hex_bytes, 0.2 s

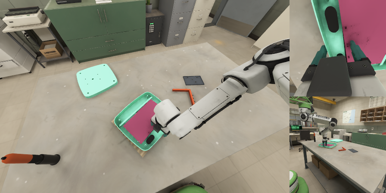R 81 561 159, 0 100 0, -73 0 68, 79. Base. Head -20 56. Camera 1361, 0 83 56, 100 0 0

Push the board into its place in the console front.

7FA8057F980080080029D800800800800800
